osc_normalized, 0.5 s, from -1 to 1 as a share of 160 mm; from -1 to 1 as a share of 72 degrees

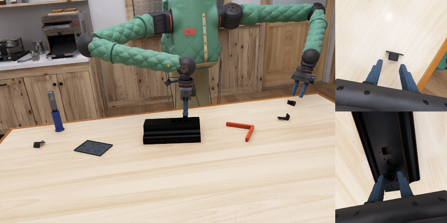R 733 -184 115, 7 -8 -99, -98 17 -8, 29. L 542 468 56, 13 -33 -94, -93 -36 -1, 40. Base. Camera 1909 -366 635, -92 8 -39, 12 99 -8

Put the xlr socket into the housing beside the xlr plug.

[-0.003, -0.007, -0.056, 0.000, 0.000, 0.000, 1.00, 0.000, 0.000, 0.000, 0.000, 0.000, 0.000, 0.27, 0.000, 0.000, 0.000]
